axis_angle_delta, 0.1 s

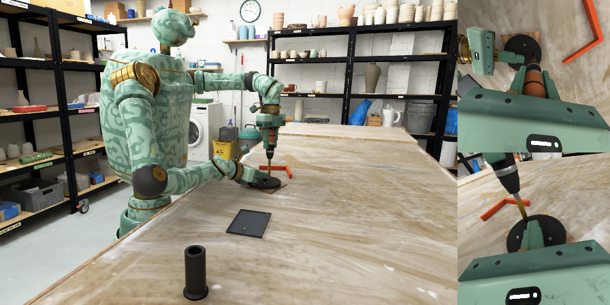R 472 -2 45, 71 65 -28, 67 -74 -1, 0. L 489 38 155, 0 0 -100, 71 71 0, 32. Base. Camera 535 -1092 385, -18 96 -23, 98 18 0

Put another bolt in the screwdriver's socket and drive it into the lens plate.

right position: 0.0 0.0 -0.3; rotation: -0.66 0.75 0.02 0.6; gripper: 0.0
left position: -0.1 -0.1 0.1; rotation: 0.34 0.91 -0.22 0.1; gripper: 2.2
